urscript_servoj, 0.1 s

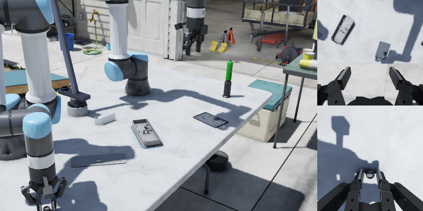R joints -39 11 132 142 90 -9, 468 -582 32, 0 -1 -100, -50 -87 1, 31. L joints 8 -2 90 88 90 8, 516 219 360, 0 0 -100, 0 100 0, 85. Camera 1243 -1134 758, -51 76 -40, 83 56 2
servoj([-0.6804, 0.1839, 2.2960, 2.4828, 1.5713, -0.1570]) # right
rq_move(164) # right
servoj([0.1418, -0.0276, 1.5679, 1.5404, 1.5704, 0.1421]) # left
rq_move(0) # left

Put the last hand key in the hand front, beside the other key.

rq_move(255) # right
